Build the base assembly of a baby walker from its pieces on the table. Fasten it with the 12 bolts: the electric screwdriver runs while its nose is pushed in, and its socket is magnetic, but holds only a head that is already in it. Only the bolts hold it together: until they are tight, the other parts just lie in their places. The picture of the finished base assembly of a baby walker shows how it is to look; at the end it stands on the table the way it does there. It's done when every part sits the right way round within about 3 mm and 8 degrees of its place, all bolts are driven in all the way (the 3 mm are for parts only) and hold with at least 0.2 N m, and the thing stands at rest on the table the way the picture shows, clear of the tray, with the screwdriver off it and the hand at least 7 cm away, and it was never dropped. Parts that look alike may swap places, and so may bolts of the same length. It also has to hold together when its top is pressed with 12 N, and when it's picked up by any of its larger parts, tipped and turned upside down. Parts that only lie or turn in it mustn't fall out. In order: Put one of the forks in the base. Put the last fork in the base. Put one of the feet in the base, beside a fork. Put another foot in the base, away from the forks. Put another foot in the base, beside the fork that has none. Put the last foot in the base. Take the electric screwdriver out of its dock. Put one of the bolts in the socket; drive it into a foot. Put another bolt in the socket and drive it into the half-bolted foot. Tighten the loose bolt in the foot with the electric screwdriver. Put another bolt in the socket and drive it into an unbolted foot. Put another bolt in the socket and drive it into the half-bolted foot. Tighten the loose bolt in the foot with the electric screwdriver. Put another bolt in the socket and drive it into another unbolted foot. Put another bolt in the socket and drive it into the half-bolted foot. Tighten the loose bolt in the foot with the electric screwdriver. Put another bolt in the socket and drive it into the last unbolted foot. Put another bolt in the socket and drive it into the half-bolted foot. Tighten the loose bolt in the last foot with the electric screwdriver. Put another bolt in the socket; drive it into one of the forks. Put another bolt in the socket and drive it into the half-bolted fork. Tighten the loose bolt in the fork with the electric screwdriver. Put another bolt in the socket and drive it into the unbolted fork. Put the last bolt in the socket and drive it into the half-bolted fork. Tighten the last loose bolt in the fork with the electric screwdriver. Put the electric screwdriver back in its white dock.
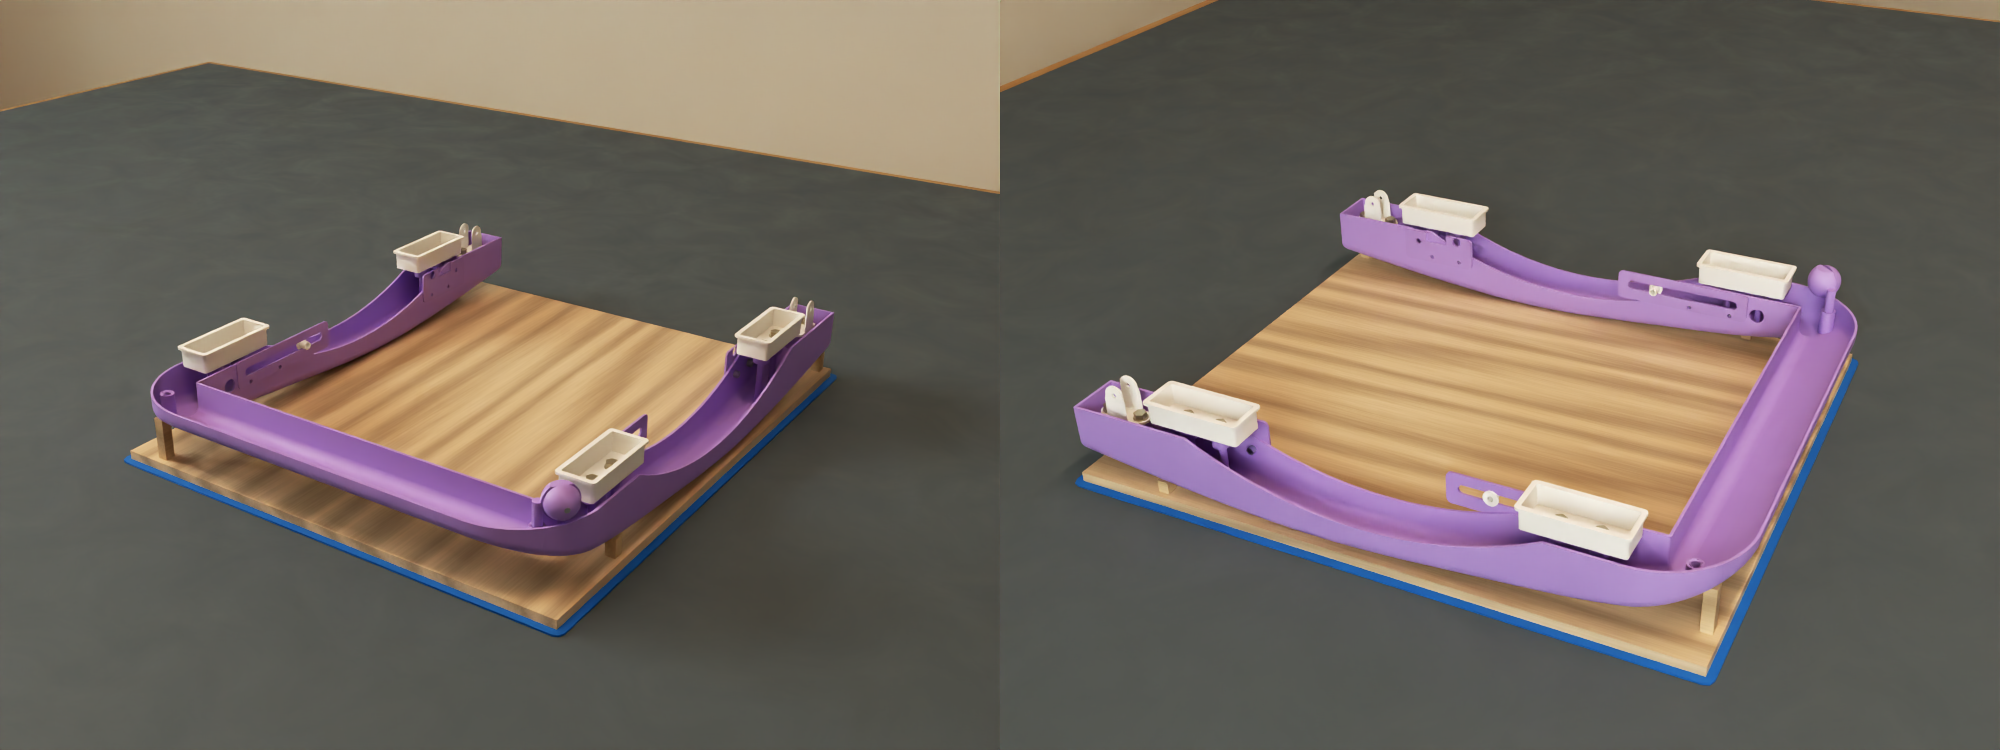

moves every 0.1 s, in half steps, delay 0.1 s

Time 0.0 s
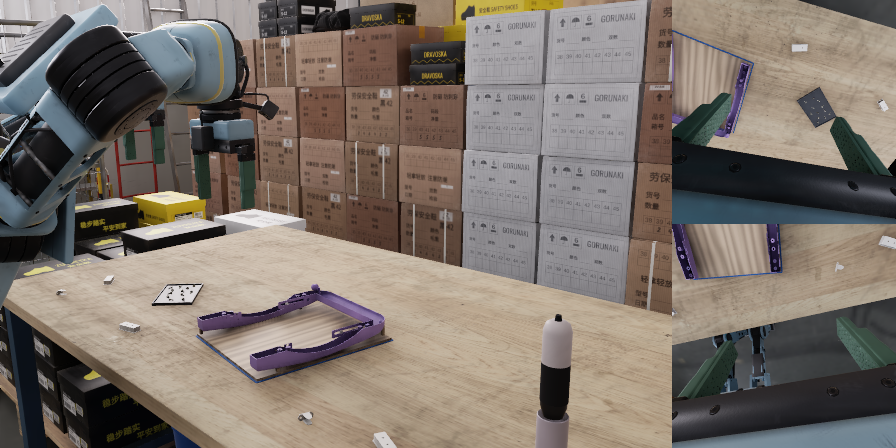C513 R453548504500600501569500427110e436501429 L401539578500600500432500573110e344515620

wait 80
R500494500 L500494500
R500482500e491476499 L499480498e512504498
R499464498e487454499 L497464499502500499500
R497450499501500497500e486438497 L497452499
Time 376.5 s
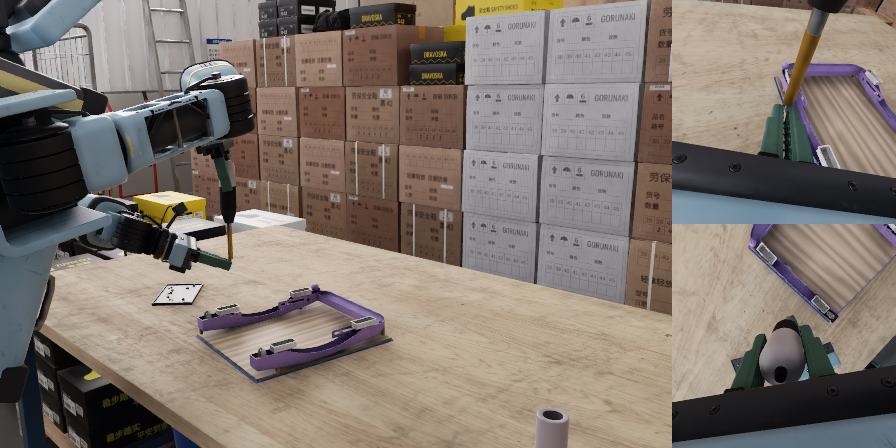C513 R441557593520598500497500400036e452511520 L439600594589540521523500403004e324562619

R498494501
R498490501
R499484498
R500480496
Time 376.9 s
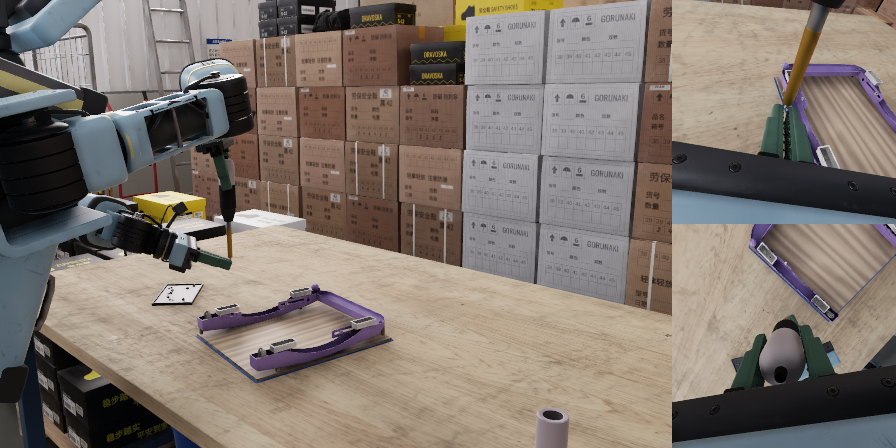C513 R441555594520598500497500400036e451510520 L439599594589540521523500403004e324562619

R502480489
R504482483
R503488486
hold
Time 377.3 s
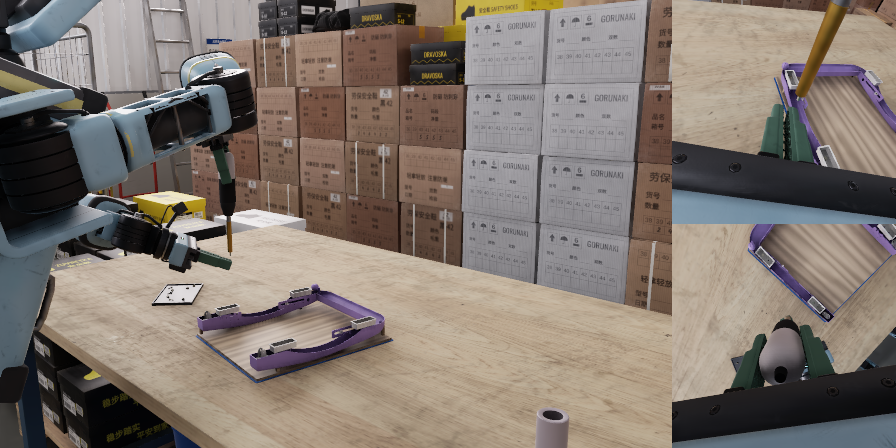C513 R442552591520598500497500400036e454508518 L439599594589540521523500403004e324562619

hold
hold
hold
hold
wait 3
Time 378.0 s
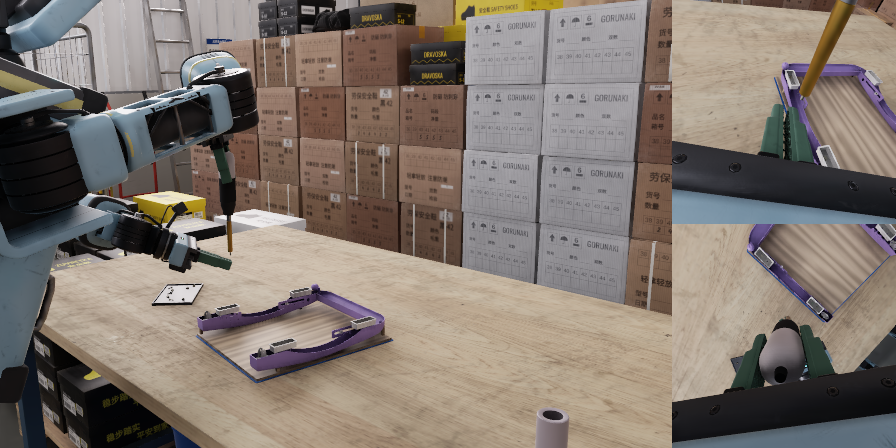C513 R441552591520598500497500400036e454508518 L439599594589540521523500403004e324562619

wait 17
R511504502500494500500 L492500501494498502505
R537516507500482500500 L475500503484494504500
R564530512500470500500 L467504508471488509500
R585540515500460500500 L468514517459482516500
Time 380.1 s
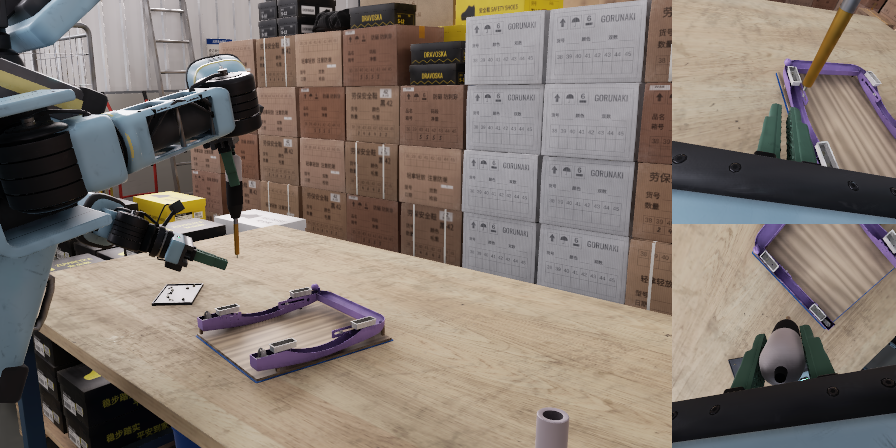C513 R449556592520598502510500401036e456511517 L434600594587545520528490404008e320560620

R594546517500454500500e528524483 L473520525450476519500
R594548517500452500500 L475524525446476521500e488474513
R587544516502454499500 L473524523446476521500
R574530514502460499500 L476514526448474520500
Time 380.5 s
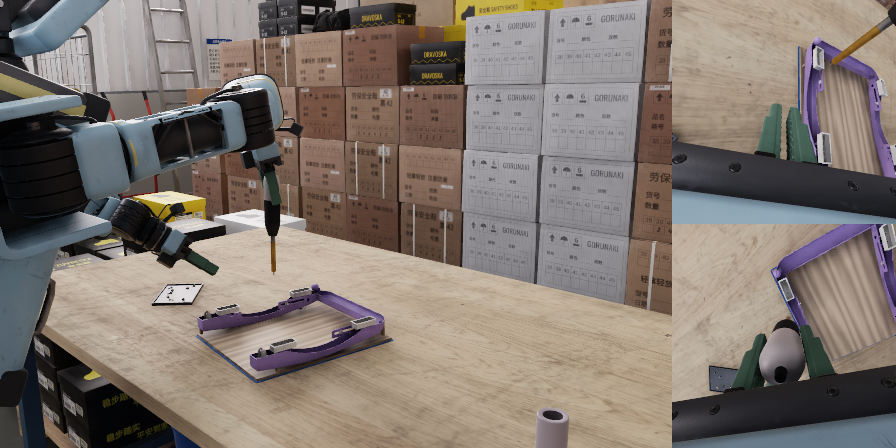C513 R469565597519598510543501410036e461516514 L429604600576563513547460421008e317555622

R554540507500472500500 L470528522447472524500
R530530506500484500500 L473518523449470524500
R511524502500492500500 L473518523452468525500
L473520523454466526500
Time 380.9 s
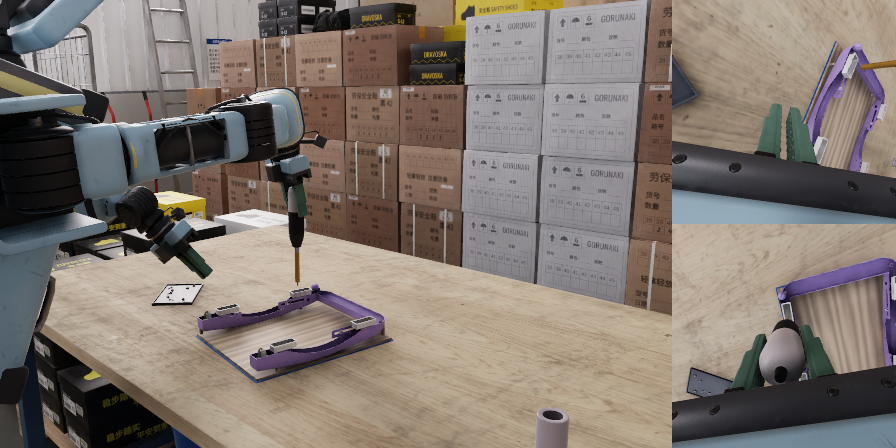C513 R477574598517598512556501417036e461521514 L423609605562578501570445454008e315551623

L471522524457464527500
L468522523458462529500
L470520522461462532500
R500498500 L473520523463460533500
